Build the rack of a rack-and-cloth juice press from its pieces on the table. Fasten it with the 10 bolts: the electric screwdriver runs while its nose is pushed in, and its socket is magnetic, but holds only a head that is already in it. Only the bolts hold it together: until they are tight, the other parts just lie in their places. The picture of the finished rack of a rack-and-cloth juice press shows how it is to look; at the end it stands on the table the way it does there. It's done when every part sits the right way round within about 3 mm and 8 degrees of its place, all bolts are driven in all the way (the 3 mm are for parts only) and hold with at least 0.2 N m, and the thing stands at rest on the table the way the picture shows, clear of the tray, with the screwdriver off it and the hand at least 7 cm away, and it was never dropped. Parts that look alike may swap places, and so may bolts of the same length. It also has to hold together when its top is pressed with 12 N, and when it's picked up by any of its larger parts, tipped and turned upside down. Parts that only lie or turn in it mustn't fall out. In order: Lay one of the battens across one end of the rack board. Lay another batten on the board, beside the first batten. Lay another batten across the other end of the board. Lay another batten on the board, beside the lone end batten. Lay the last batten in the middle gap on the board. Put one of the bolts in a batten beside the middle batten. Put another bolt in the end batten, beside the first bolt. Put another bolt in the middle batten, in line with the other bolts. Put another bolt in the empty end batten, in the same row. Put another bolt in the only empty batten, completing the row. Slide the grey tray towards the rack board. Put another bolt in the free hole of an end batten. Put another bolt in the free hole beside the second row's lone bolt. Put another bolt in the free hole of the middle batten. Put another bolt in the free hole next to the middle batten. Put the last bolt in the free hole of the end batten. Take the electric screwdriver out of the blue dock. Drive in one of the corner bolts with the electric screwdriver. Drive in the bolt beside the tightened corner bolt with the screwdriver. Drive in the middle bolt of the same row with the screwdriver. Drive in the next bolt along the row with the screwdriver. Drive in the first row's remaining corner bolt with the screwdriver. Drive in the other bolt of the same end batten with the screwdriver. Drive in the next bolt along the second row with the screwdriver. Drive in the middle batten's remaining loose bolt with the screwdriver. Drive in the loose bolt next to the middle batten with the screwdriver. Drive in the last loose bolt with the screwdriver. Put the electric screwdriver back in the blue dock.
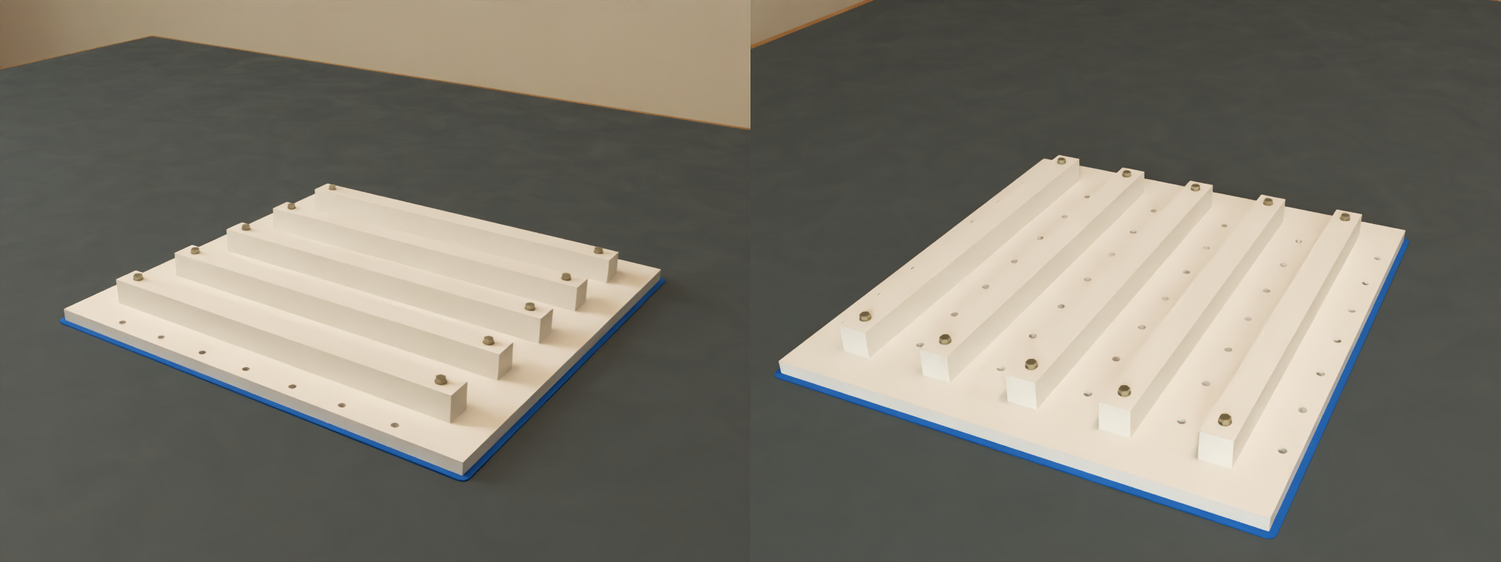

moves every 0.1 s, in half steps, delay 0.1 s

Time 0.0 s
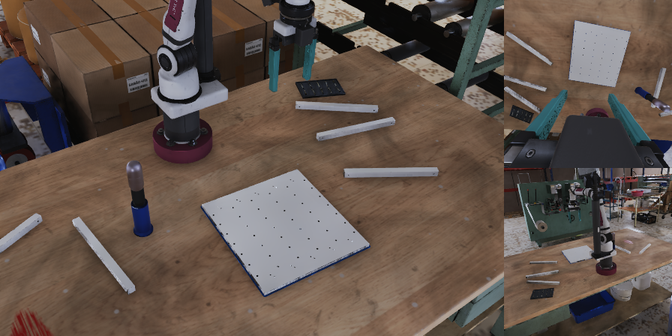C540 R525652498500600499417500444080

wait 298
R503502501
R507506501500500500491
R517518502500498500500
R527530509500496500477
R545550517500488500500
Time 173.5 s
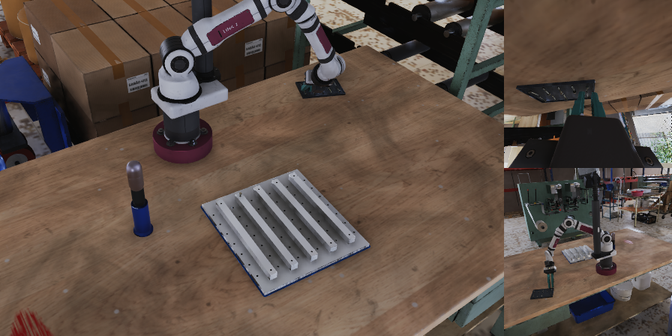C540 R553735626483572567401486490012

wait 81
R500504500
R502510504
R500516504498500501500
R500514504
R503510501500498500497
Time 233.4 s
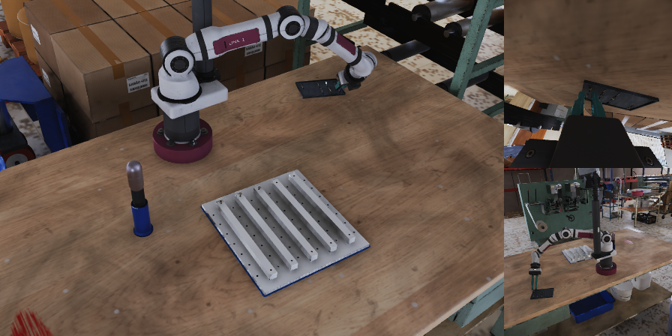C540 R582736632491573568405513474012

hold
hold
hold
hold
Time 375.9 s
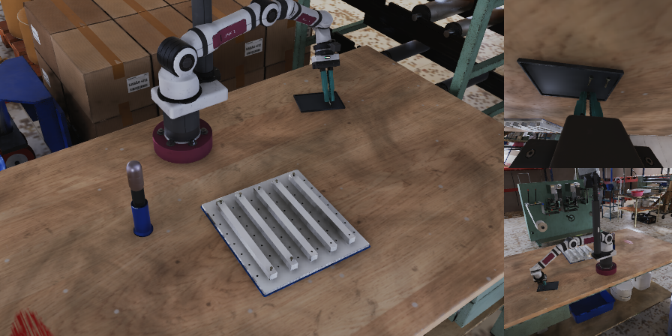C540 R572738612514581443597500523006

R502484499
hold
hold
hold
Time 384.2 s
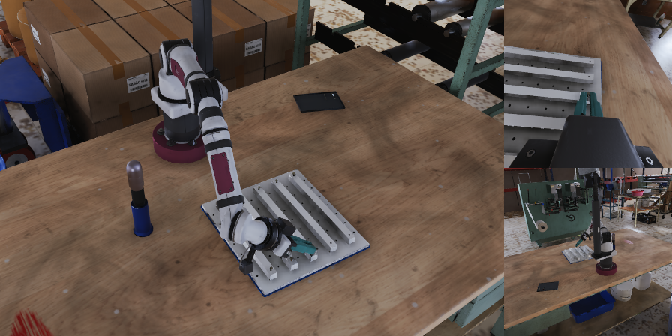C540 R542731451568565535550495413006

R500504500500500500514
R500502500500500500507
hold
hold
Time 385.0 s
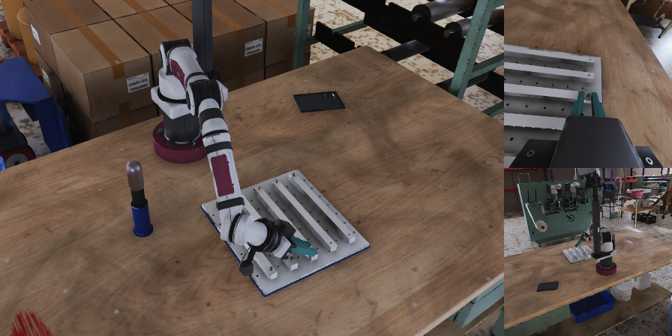C540 R542732451568565535550495413013

hold
hold
hold
hold
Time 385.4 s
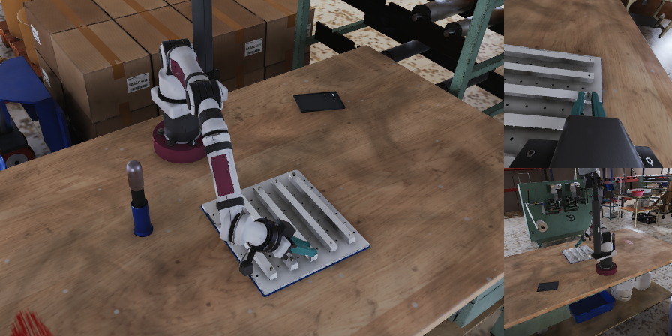C540 R542732451568565535550495413013

hold
hold
hold
hold
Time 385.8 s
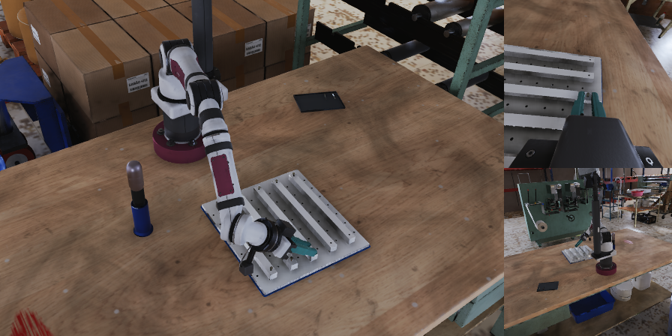C540 R542732451568565535550495413013

hold
hold
hold
hold
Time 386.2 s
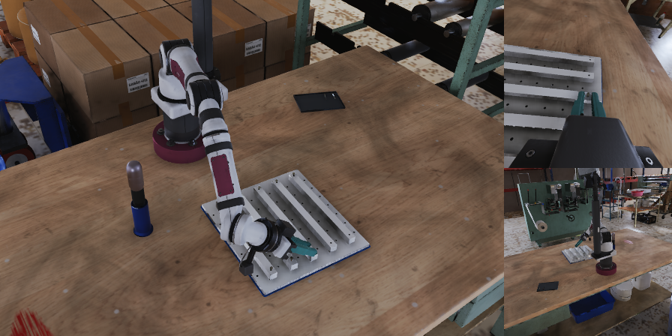C540 R542732451568565535550495413013

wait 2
R500494500
R498486501
R500472509
R506460524504498503500
R510458546511498508500
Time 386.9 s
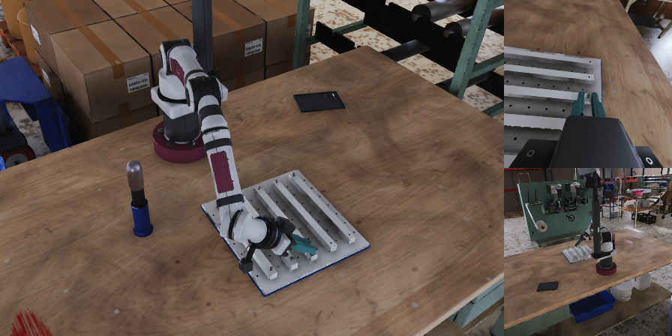C540 R542729451568565535550495413013

R513468568522500516500
R511480578528502524500
R510490576530504527500
R505496567528506528500
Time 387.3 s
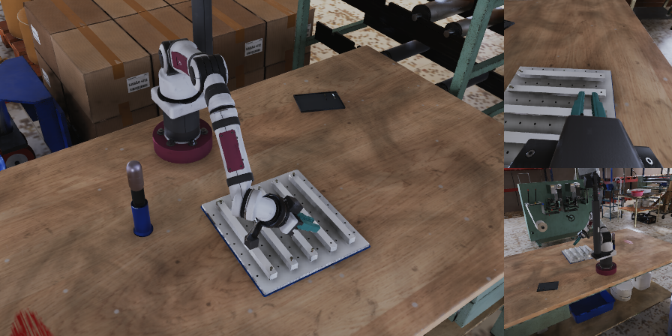C540 R544723463562566542549510413013

R506498560526508529500
R505500558525508530500
R504500556524508533500
R504498556520508535500
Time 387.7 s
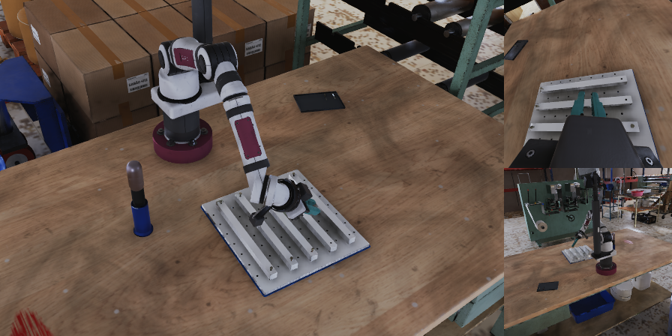C540 R545722476550569551539535415013

R505498558518508536500
R505498558516508535500
R505500558516508535500
R503498559514508536500
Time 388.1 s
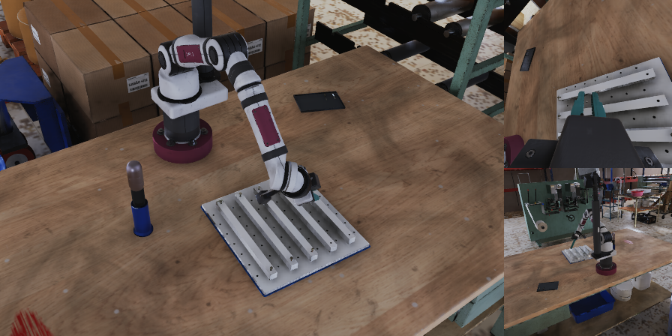C540 R546722488536573558522553418013

R503496559510508537500
R504496561508506537500
R505500563506506537500
R505500563503508537500
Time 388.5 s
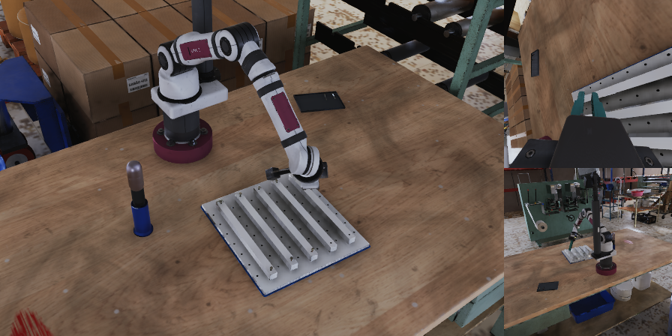C540 R547722500520576561502562422013

R505498563500508538500
R506498560497508538500
R507498557495506539500
R508498559492506538500
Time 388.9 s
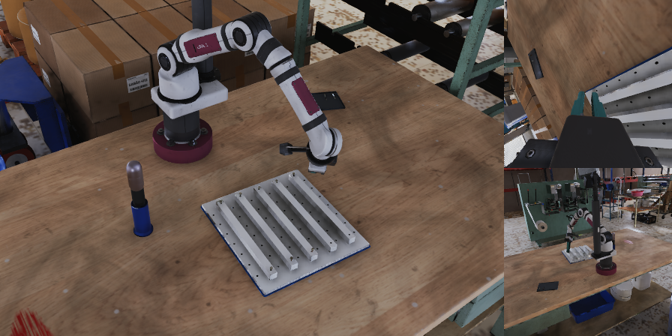C540 R547722513503580560481560422013

R509500561490506537500
R507500562486508534500
R507500562483508533500
R506502560480508531500
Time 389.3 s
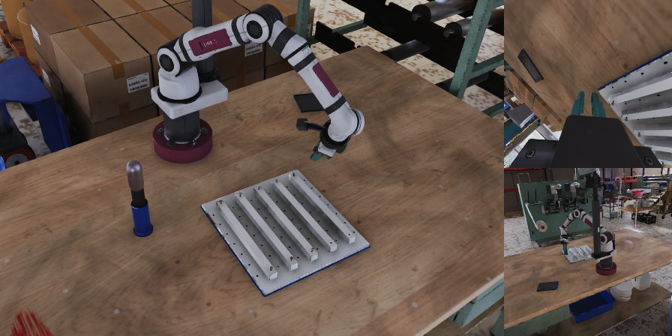C540 R549722525484583554463546419013

R506502560477508530500
R505502563476508528500
R508502563473508525500
R508504563471508522500
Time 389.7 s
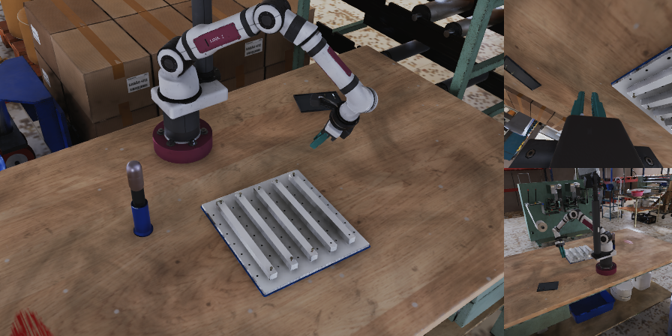C540 R550722538468585542451523416013

R508506563469508518500
R511506564467508515500
R512506563466510513500
R514504562466512509500
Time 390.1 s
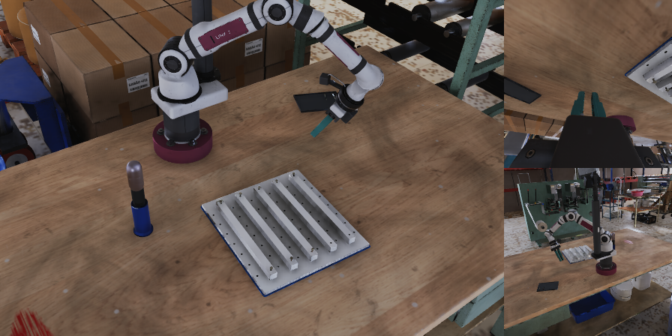C540 R552723550458588523445496417013

R513506561464512505500
R512506562464512500500
R510504562465512498500
R511502564465514493500
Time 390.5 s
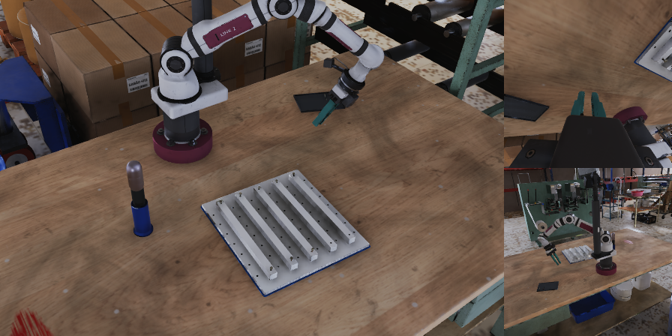C540 R554724563455589504439473425013

R512504563466514491500
R514508562467516488500
R513508561469516484500
R516506562472516481500
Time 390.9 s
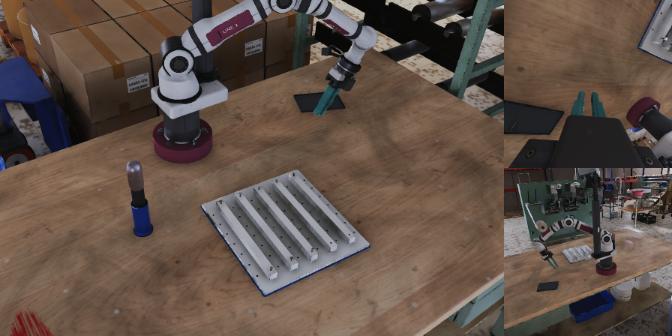C540 R556725576460590485431459441013

R518506561473518478500
R520508560475518477500
R520510560476520476500
R519508558480520474500
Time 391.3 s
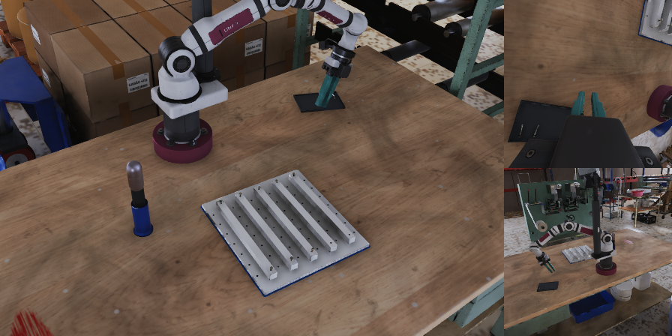C540 R560726588470591471419460458013

R514508558483520471500
R514508558484520470500
R517506559486520469500
R521508566491518469500
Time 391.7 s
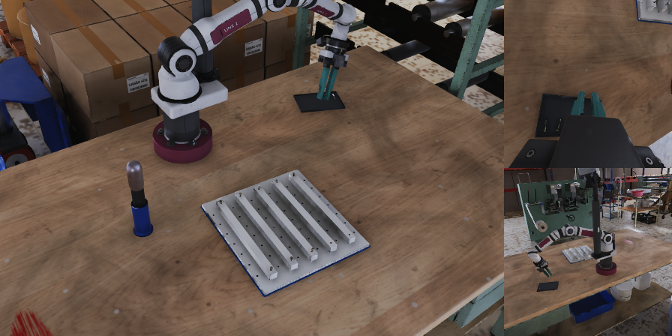C540 R563728601483591461407472476013

R524508577496516466500
R525516579500512469500
R520526573503506476500
R513534552503502485500
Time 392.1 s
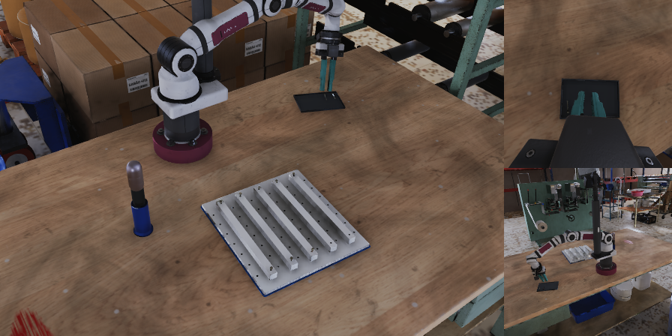C540 R567730615498591458401492488013

R508534528503498492500
R505526509
R503516501
R500508500
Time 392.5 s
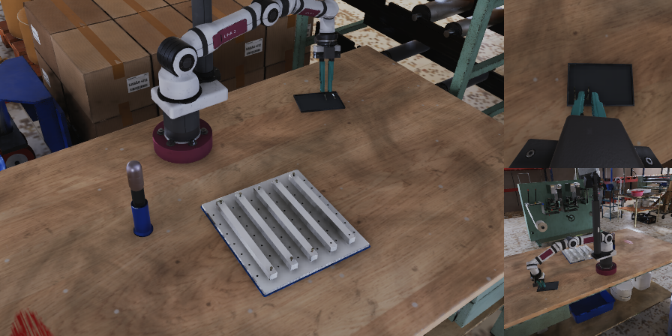C540 R569736622504591459401500489013

hold
R501500502
hold
hold
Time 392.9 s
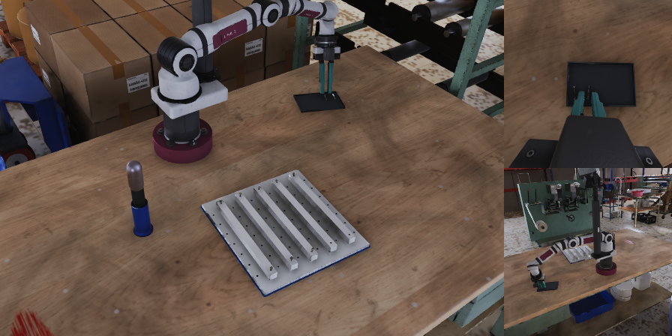C540 R569737623505591459401500488013

hold
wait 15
R499504498
R498510496
R498512496
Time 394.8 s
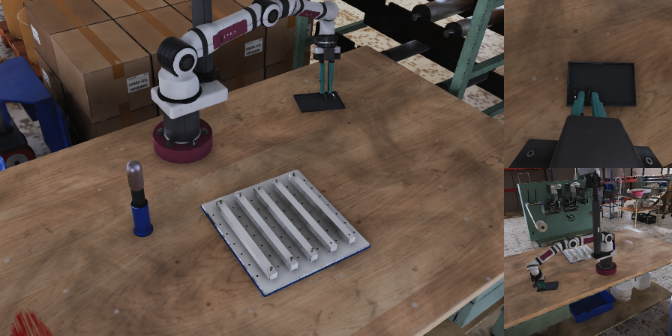C540 R569737622505591459401500488013

R499510498
R500506500
R500504500
R500504500
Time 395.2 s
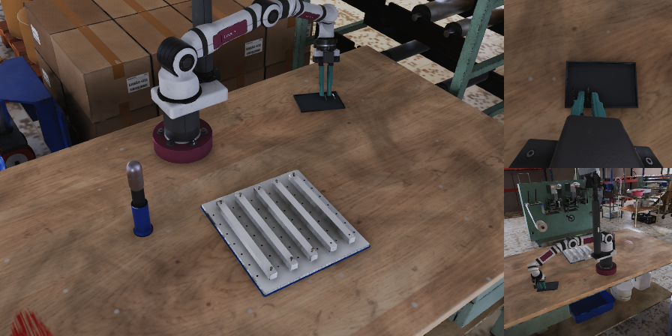C540 R569739622505591459401500488013

R500502500500500500487
hold
hold
hold
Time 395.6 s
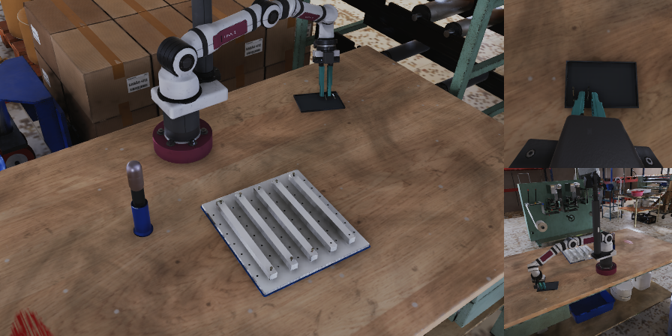C540 R569740622505591459401500488007

hold
R500498500
R501494502
R501488502
R501484502
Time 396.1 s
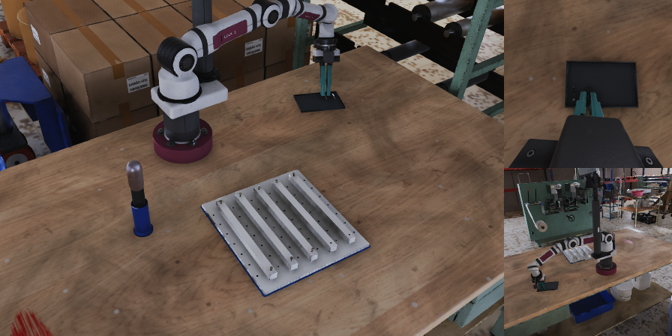C540 R569739622505591459401500488006

R501482502
R498484501
hold
hold
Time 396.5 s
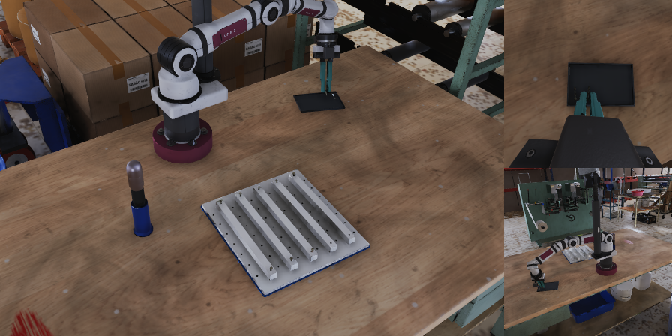C540 R569735622505591459401500488006

R500500500
hold
hold
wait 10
R500494500
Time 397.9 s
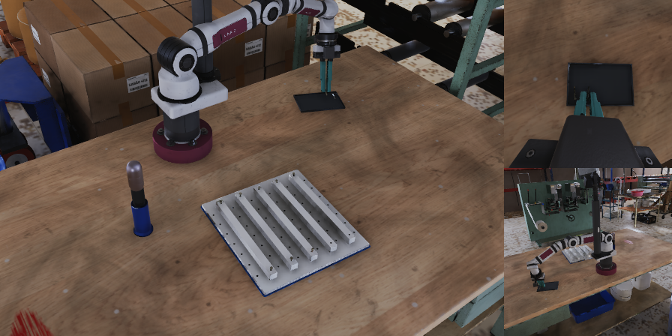C540 R569735622505591459401500488006

R500488496500502500500
R496478484499504503500
R491470469501506506500
R485470440500510513500
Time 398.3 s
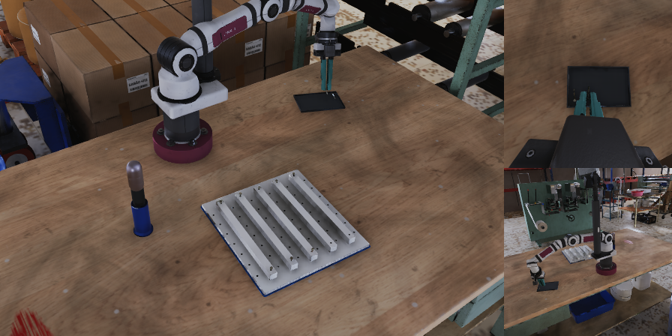C540 R568732620503591459401499490006

R481472415502514521500
R476478402506518529500
R476482402511520530500
R478486405515522528500
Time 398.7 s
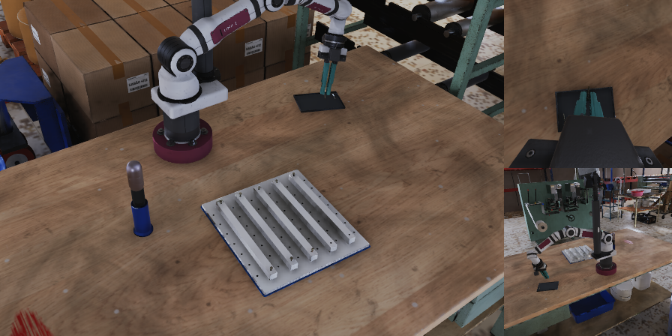C540 R564727604486592463401484500006

R483488410518522527500
R483488414521524523500
R482488417522524520500
R482488417523526518500
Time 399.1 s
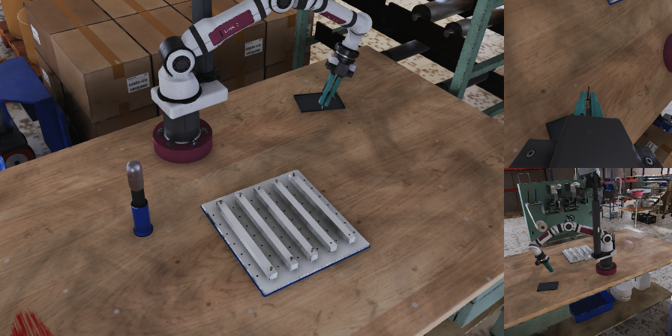C540 R561725586465592481406467512006

R484490416523526515500
R487492419524526512500
R489492422525526509500
R488492425526528507500
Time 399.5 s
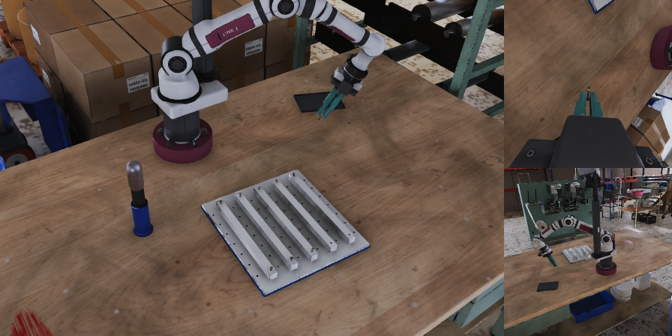C540 R558723570455589504413455522006

R488492429524528503500
R489494431525528501500
R494496431524528499500
R496498432525528496500
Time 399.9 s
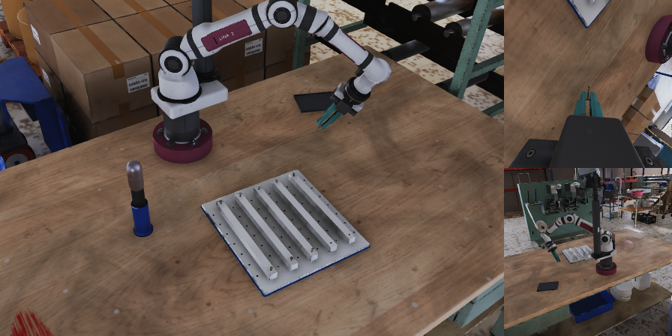C540 R555721555457585530419449530006

R498500431524528494500
R498498431523528493500
R500494430521528489500
R498492427520528487500
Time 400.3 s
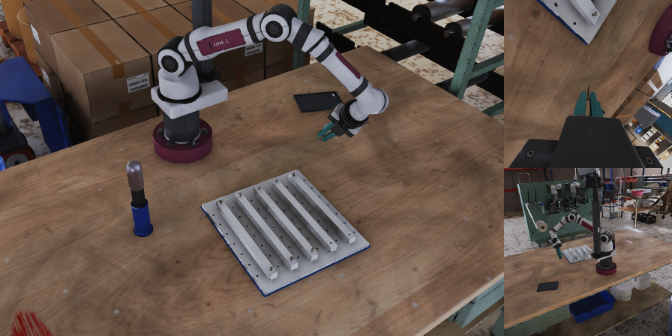C540 R555720541469580552424447536006

R493496420519528485500
R494498418519528484500
R496498419515528481500
R499500420514528479500
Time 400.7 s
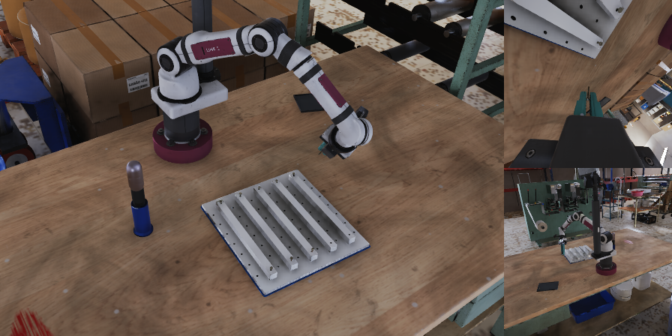C540 R554719525490573568426449544006

R500502421513528477500
R499502420510528477500
R498502418508526476500
R496502414506526472500
